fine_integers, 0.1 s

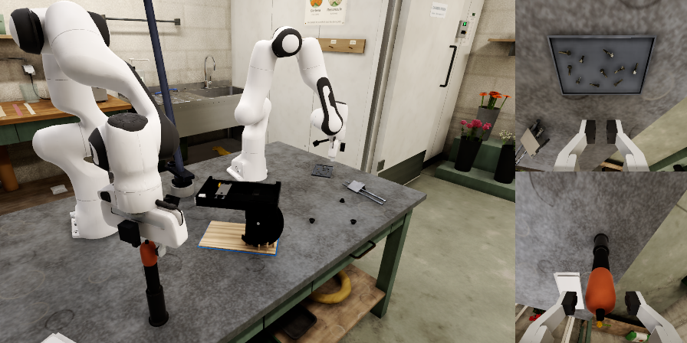R 565 -369 224, -1 0 -100, 91 42 -1, 56. L 284 705 84, 0 0 -100, -51 86 0, 12. Camera 1133 -550 649, -69 60 -41, 65 76 2
56476,-36908,22376,-16915,-26420,62,5569,28364,70496,8414,8228,-30285,-25,1245

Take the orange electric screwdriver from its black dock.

56529,-36909,21008,-16925,-26447,45,5569,28354,70504,8417,8231,-30287,-22,1245
